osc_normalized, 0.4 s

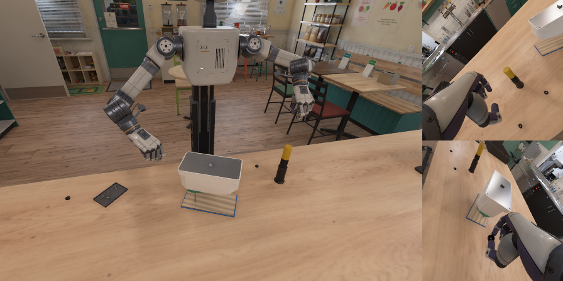R 526 -333 178, 1 -1 -100, 58 82 0, 4, tips 18 32 107, 18 59 108, 6 44 66, -10 42 59, -21 40 53. L 471 300 273, 1 0 -100, -98 18 0, 18, tips 17 -24 107, 17 -70 108, 7 -44 74, -10 -40 66, -21 -39 60. Base. Camera 1192 -284 687, -81 22 -55, 25 97 2

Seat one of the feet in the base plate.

[0.237, 0.233, 0.285, -0.003, 0.005, -0.552, 1.00, 0.000, 0.000, 0.000, 0.000, 0.000, 0.000, 0.000, 0.000, 0.000, 0.000, 0.000, 0.000, 0.000, 0.000, 0.000, 0.000, 0.000, 0.000, 0.000, 0.000, 0.000, 0.63, 0.000, 0.000, 0.000, 0.000, 0.000, 0.000, 0.000, 0.000, 0.000, 0.000, 0.000, 0.000, 0.000, 0.000, 0.000, 0.000, 0.000, 0.000]
